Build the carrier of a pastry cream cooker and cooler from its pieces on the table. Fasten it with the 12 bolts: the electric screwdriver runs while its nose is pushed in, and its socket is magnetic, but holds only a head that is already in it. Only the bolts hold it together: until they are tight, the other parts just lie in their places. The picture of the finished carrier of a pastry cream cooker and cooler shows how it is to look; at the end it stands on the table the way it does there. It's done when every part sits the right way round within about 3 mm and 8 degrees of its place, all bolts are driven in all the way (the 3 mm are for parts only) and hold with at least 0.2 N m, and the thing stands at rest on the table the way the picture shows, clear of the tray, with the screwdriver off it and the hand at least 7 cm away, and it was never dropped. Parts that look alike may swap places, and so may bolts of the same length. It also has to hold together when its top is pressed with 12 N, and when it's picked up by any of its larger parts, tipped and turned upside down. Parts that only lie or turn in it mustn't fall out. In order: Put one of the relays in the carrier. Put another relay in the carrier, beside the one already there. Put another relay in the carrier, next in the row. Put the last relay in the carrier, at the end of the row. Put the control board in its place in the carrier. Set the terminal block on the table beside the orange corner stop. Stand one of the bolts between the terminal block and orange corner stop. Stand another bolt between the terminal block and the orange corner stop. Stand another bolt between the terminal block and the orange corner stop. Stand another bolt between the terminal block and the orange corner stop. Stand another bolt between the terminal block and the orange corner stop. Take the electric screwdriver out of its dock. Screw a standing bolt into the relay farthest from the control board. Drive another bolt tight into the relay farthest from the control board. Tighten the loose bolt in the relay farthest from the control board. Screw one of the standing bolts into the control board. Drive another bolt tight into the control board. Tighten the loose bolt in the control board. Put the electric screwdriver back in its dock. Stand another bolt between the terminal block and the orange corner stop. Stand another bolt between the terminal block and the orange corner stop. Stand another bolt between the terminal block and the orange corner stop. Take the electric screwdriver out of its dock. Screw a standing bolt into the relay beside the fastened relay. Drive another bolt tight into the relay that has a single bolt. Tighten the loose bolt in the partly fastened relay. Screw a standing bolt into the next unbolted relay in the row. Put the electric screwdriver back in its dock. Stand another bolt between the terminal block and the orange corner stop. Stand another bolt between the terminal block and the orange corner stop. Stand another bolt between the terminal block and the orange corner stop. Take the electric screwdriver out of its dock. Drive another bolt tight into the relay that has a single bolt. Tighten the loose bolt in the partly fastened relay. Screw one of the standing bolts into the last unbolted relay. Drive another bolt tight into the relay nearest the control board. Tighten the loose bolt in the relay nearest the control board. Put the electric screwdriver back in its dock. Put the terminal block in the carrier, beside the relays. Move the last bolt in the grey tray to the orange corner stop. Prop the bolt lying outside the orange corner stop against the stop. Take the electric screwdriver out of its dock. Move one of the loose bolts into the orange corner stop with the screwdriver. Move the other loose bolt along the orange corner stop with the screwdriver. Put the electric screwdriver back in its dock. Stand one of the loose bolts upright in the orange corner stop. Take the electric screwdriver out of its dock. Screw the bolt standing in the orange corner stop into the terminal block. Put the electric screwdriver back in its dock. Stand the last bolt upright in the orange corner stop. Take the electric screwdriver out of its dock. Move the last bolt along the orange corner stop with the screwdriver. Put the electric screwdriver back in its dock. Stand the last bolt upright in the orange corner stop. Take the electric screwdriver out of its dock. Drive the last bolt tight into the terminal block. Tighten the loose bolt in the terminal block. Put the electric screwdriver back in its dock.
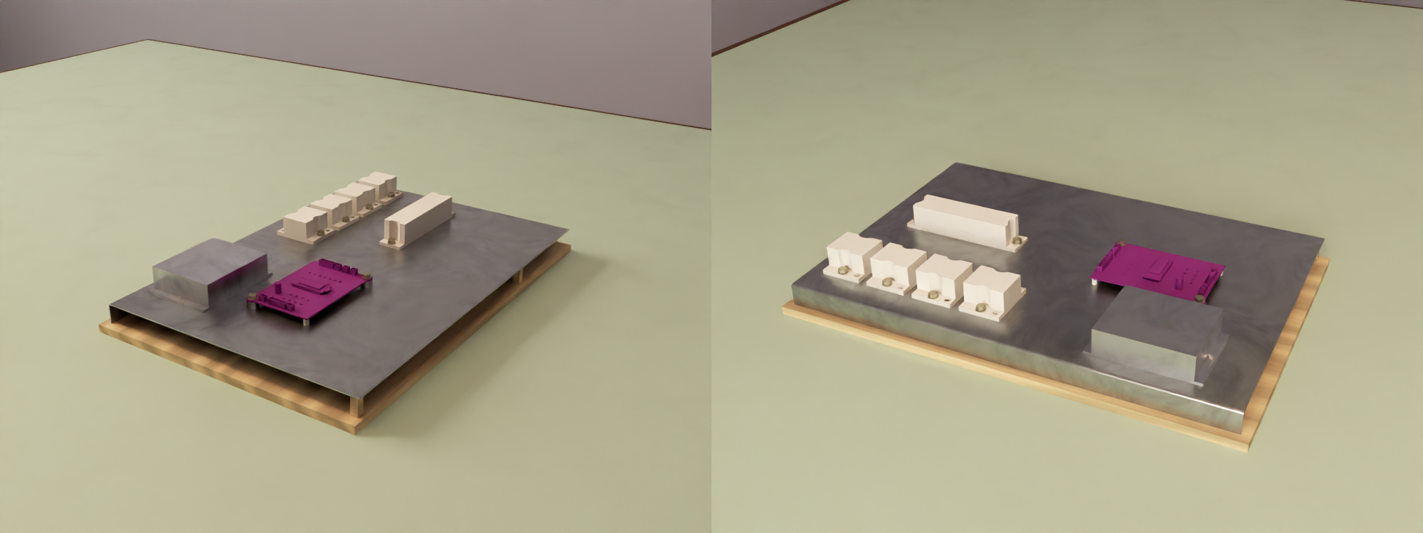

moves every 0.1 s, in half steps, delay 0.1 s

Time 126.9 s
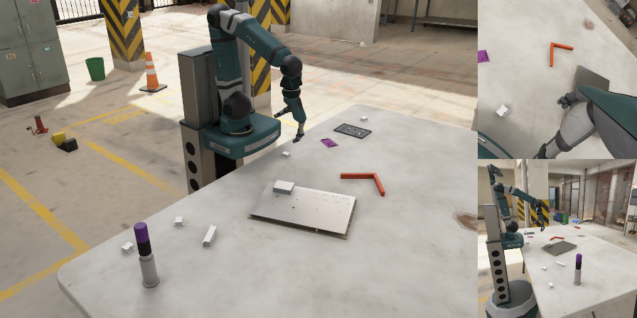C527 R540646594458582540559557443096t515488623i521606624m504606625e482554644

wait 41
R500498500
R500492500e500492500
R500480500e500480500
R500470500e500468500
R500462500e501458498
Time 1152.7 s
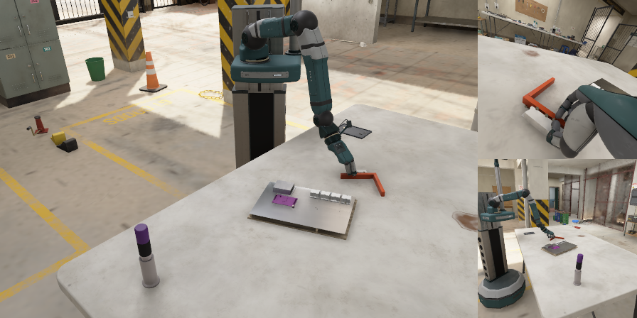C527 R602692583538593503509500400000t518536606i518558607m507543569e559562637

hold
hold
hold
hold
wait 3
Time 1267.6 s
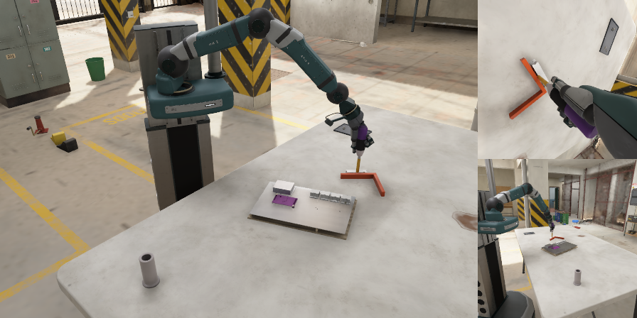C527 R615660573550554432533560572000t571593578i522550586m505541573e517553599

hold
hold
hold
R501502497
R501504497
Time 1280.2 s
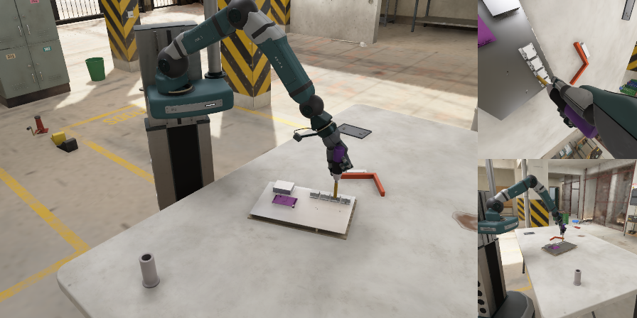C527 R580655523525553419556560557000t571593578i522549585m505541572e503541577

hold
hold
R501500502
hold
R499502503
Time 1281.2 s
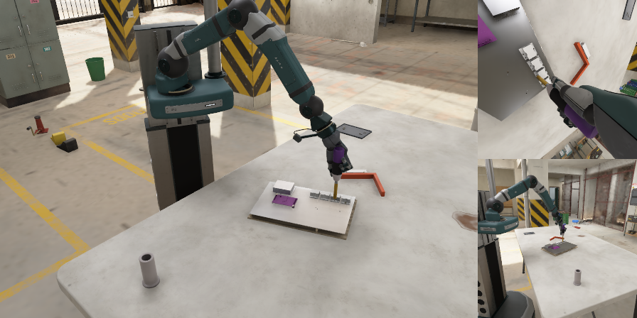C527 R580656523525553419556560557000t571593578i522549585m505541572e503542577

R501500502
R501500502
hold
R499500503
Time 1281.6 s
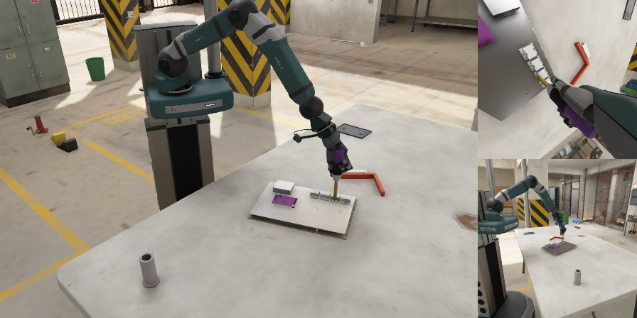C527 R580656523525553419556560557000t571593578i522549585m505541572e503542577

hold
hold
R501500502
hold
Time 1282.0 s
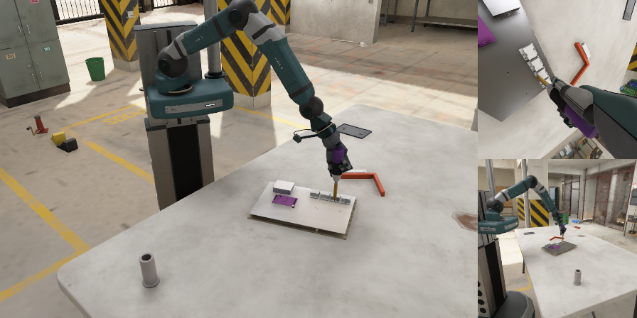C527 R580656524525553419556560557000t571593578i522549585m505541572e503542577

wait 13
R499500503
hold
hold
hold
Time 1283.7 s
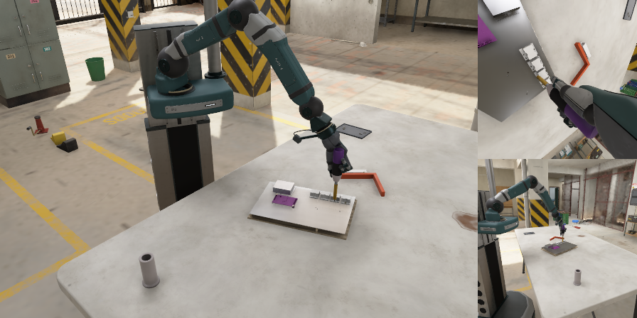C527 R580657524525553419556560557000t571593578i522549585m505541572e503542577

hold
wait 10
R501500502
hold
R499500503
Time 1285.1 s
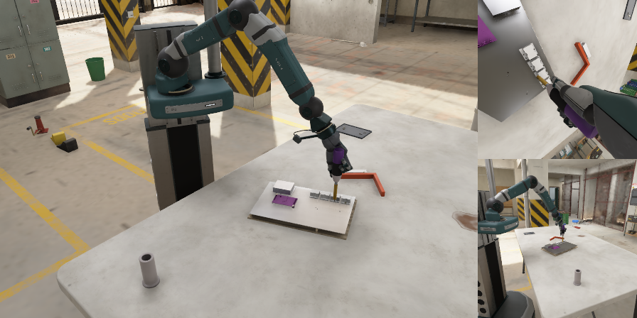C527 R580657523525553419556560557000t571593578i522549585m505541572e503543577

R499500503
hold
R501500502
hold
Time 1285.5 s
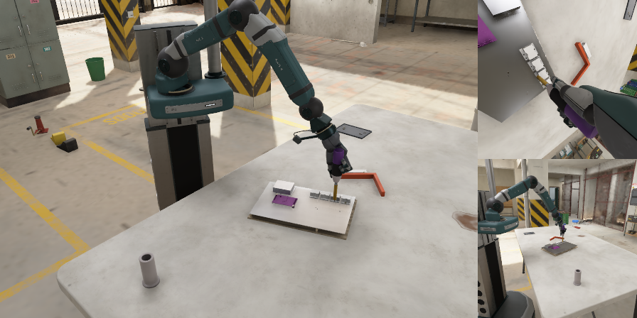C527 R580657523525553419556560557000t571593578i522549585m505541572e503543577

R499500503
R499500503
R500502500
hold
R500502500
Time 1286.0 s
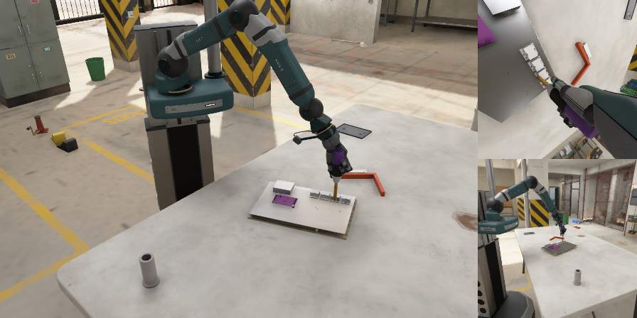C527 R580658523525553419556560557000t571593578i522549585m505541572e503543577

Ri500498494
hold
hold
hold
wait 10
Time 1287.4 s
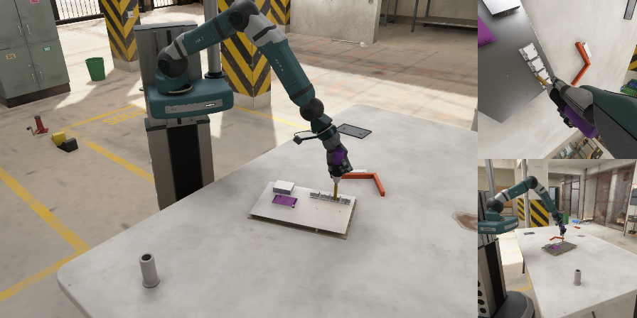C527 R580658523525553419556560557000t571593578i522549585m505541572e504543577

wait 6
R497502499
R497506499
R497508499
R499508498i500498494
R498508496
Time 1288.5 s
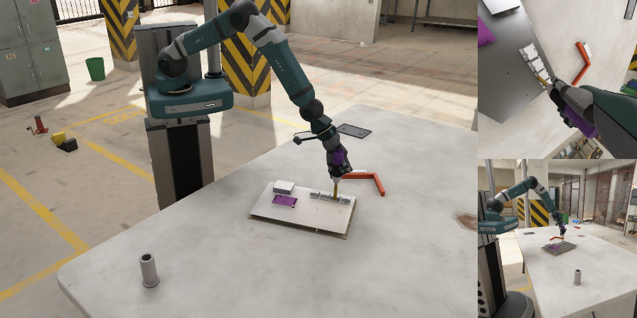C527 R580658523525553419556560557000t571593578i522549585m505541572e504544577

hold
R498506496
hold
Ri500498494
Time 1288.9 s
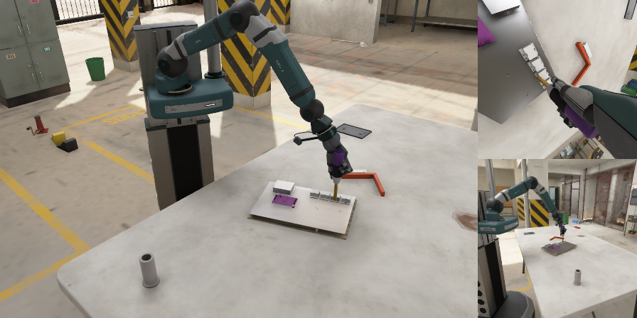C527 R580659523525554419556560557000t571593578i522549585m505541572e504544577

R497508499
hold
hold
R496508497i500498494
